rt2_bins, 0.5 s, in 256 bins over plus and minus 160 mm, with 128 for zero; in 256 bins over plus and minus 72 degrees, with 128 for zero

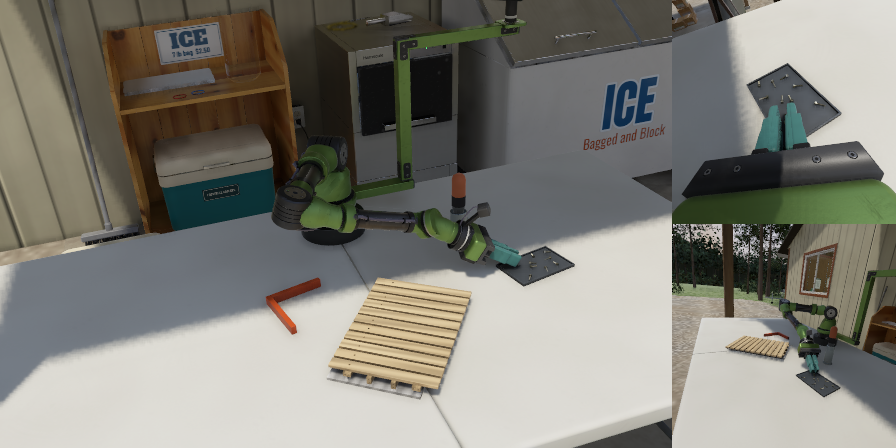R 338 332 788, 21 85 -49, 97 -25 0, 11. Camera 1477 -346 1622, -85 20 -49, 27 96 -8

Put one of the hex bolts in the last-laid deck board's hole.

0 128 128 122 128 128 128 225
